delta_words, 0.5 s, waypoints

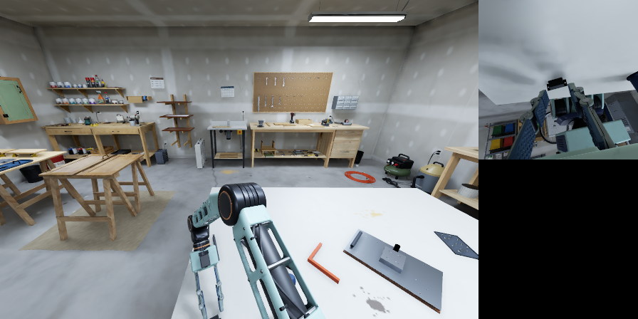R -92 673 320, 27 71 -65, 93 0 38, 43. Base. Camera 719, 0 37 93, 100 0 0

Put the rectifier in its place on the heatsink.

R right 1 down 24 near 5 ccw 1 B500500500
